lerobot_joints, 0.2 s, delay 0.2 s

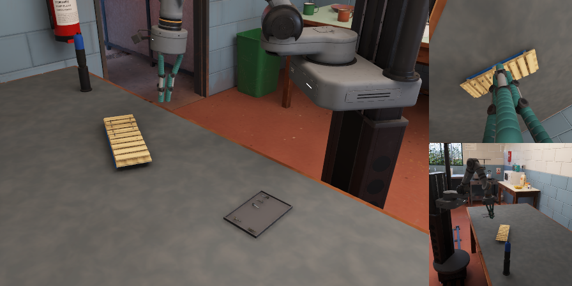R joints -2 16 22 126 5 29 120, 542 -46 154, 14 6 -99, -46 89 -1, 11. Torso joints 754. Base. Camera 588 1051 612, -16 -86 -49, -98 17 1
{"j1.pos": -2.1, "j2.pos": 16.0, "j3.pos": 21.6, "j4.pos": 126.4, "j5.pos": 4.9, "j6.pos": 29.4, "j7.pos": 120.3, "grip.pos": 8, "t1.pos": 753.5, "forward.pos": 0.0, "left.pos": 0.0, "turn_left.pos": 0.0}

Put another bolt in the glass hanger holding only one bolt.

{"j1.pos": -3.1, "j2.pos": 17.6, "j3.pos": 21.2, "j4.pos": 125.7, "j5.pos": 2.6, "j6.pos": 31.5, "j7.pos": 125.8, "grip.pos": 8, "t1.pos": 753.5, "forward.pos": 0.0, "left.pos": 0.0, "turn_left.pos": 0.0}
